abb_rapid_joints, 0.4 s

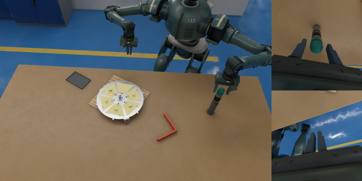R joints 64 61 -56 130 -93 105 39, 346 -239 141, 1 0 -100, 42 -91 0, 8. L joints 99 80 -82 110 -82 105 52, 381 395 217, 1 0 -100, 34 -94 0, 58. Torso joints 316. Base. Camera 1242 414 1173, -50 -34 -80, -56 83 0
T_ROB_R: MoveAbsJ [64.1,61.4,-56.5,130.0,-93.0,105.4,39.5], vmax, fine, tool0;
T_ROB_R: g_MoveTo 7.7;
T_ROB_L: MoveAbsJ [99.2,79.6,-82.3,110.3,-82.5,104.7,51.6], vmax, fine, tool0;
T_ROB_L: g_MoveTo 57.7;
Set_torso [315.5];
Set_base [0.0,0.0,0.0];

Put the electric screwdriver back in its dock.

T_ROB_R: g_MoveTo 8.9;
T_ROB_L: MoveAbsJ [103.3,76.6,-78.3,106.5,-79.4,112.4,52.2], vmax, fine, tool0;
Set_base [0.1,-0.1,0.0];
